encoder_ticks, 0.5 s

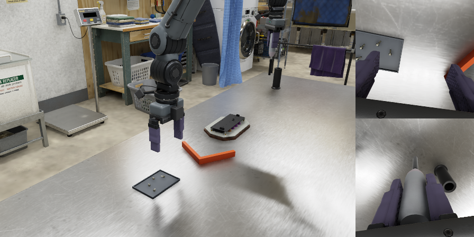R joints 93 35 -114 103 -68 -2 -89, 461 -184 251, 0 0 -100, 91 -41 0, 32. L joints 48 93 -109 87 -29 4 -79, 174 651 97, 0 0 -100, 25 -97 0, 94. Torso joints 560. Base. Camera -501 1130 513, 73 -56 -39, -61 -80 0
3110,2442,750,3216,1279,2023,1039,32,2592,3105,811,3038,1716,2099,1146,94,560,0,0,2048

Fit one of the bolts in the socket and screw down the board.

3110,2442,750,3216,1278,2024,1039,0,2535,3023,790,2786,1780,2275,1233,94,560,0,0,2048
